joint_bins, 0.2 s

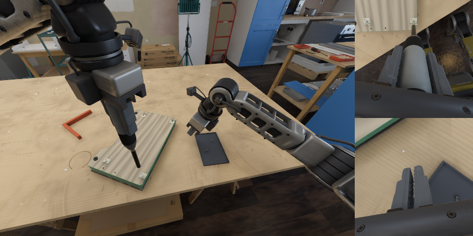R joints 56 23 -58 99 -120 88 3, 474 -23 76, 19 32 -93, 85 -52 -1, 4. L joints 99 39 -67 124 -68 109 60, 308 124 266, 0 0 -100, -50 -86 0, 32. Torso joints 335. Base. Head 4 42. Camera 124 6 455, 74 5 -67, 7 -100 0

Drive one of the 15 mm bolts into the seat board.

143 132 122 111 140 158 120 19 128 128 128 128 128 128 128 0 128 128 128 128 128 128
